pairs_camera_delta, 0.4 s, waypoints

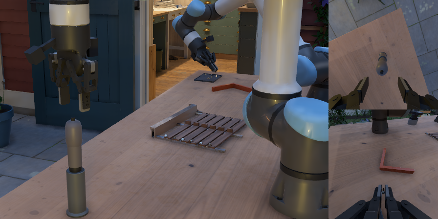R 222 -196 2120, 54 78 -32, -70 20 -69, 6. L -183 -23 939, -1 96 29, -71 -21 67, 63. Camera 513, 1 -96 -29

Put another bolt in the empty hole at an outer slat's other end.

R: position x=+13 y=+29 z=-114 rotation rx=+8.4 ry=-23.1 rz=+5.7 grip=-1 | L: position x=+0 y=+0 z=+0
